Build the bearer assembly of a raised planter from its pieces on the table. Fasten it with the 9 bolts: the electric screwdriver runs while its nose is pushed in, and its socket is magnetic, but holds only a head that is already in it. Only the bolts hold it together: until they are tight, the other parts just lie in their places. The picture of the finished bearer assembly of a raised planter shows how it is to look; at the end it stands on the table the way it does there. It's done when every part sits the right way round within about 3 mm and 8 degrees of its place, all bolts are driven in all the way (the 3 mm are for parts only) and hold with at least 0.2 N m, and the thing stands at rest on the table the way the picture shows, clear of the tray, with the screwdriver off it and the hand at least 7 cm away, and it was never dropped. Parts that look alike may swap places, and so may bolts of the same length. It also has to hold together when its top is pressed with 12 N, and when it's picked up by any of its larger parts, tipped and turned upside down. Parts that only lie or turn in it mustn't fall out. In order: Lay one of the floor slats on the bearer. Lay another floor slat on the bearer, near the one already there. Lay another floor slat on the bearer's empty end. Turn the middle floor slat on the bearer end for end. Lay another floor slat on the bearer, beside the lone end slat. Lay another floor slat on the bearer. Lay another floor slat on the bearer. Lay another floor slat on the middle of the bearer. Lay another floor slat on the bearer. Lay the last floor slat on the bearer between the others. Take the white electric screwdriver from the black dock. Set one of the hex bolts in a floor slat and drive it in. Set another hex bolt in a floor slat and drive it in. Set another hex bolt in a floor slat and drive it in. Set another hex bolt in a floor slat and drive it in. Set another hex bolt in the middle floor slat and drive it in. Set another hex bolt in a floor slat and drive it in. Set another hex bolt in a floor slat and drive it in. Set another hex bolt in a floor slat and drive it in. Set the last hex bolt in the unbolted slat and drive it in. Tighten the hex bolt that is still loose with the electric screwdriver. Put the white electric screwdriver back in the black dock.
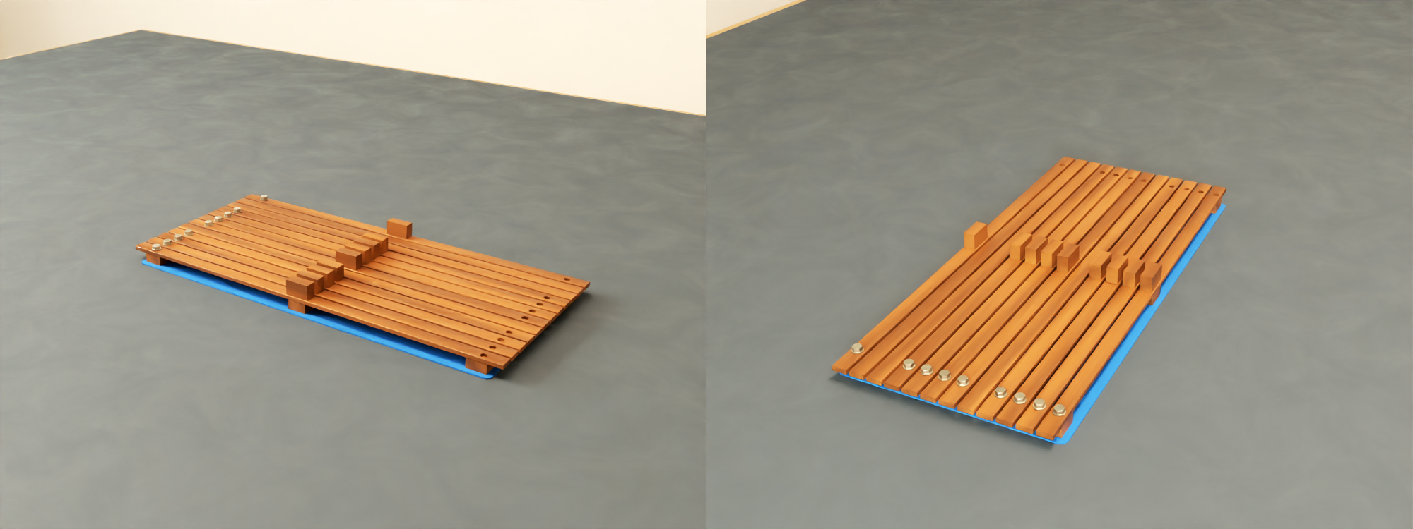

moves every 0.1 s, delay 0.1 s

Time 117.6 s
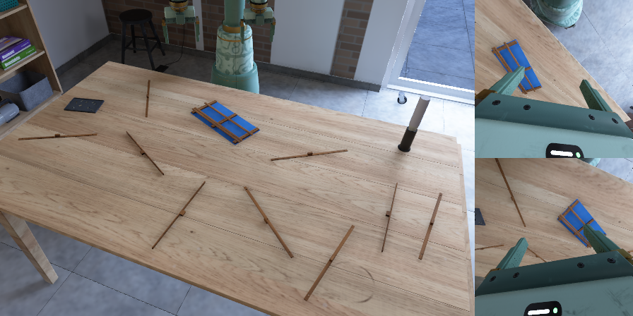C542 R445660597500600499599500516110e394592646 L519665610499600500599501516110e549614676

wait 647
L500499497499501500500
L501498490497504501500e513499490
L504496483496507502500e526497481
L509495477495510502500e537493473
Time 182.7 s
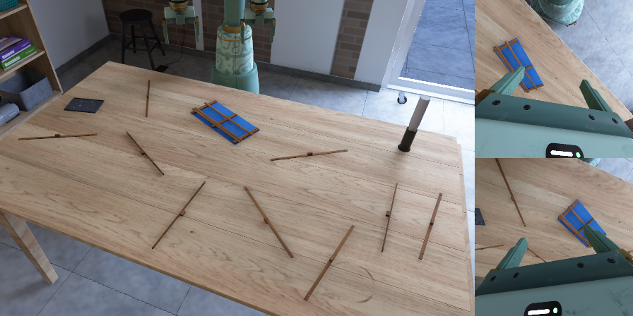C542 R445660597500600499599500516110e394592646 L520664606498600497599502511110e554613672

L517495474496511502500e546487467
L527496474497511501500e554479464
L540497476499509500500e560471464
L554497481502505499500e562464467
